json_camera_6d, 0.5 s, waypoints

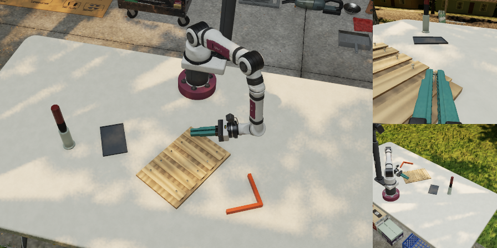R 28 33 1525, -98 7 17, 6 -76 64, 6. Camera 1241, 1 -63 -77
{"arm": {"position": [0.028, 0.033, 1.525], "rotation": [-0.179, -0.641, -0.747, 0.057, -0.764, 0.642], "gripper": 0.006}}

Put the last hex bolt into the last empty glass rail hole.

{"arm": {"position": [0.028, 0.035, 1.526], "rotation": [-0.180, -0.640, -0.747, 0.058, -0.765, 0.642], "gripper": 0.021}}
